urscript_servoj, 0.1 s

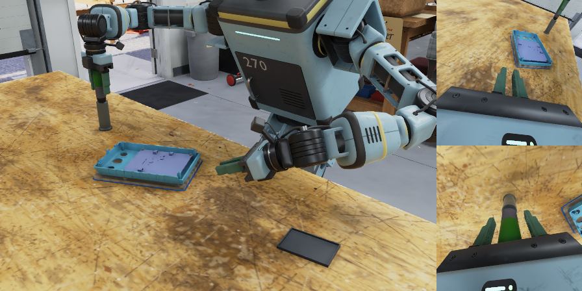R joints 110 74 -78 106 88 -94 28, 467 -429 147, 1 0 -100, -6 100 0, 62. L joints 77 64 -58 100 -51 42 -68, 544 228 124, 31 -85 -42, -94 -34 0, 13. Torso joints 376. Base. Camera 1156 832 597, -63 -64 -44, -71 71 -1
servoj([1.9215, 1.2897, -1.3536, 1.8473, 1.5418, -1.6374, 0.4927]) # right
rq_move(112) # right
servoj([1.3407, 1.1188, -1.0176, 1.7442, -0.8930, 0.7379, -1.1781]) # left
rq_move(224) # left
set_torso([0.376])
set_base([0.000, 0.000, 0.0000])

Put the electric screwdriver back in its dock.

servoj([1.9593, 1.2844, -1.3199, 1.8424, 1.5694, -1.7016, 0.4945]) # right
servoj([1.3410, 1.1193, -1.0179, 1.7447, -0.8934, 0.7375, -1.1768]) # left
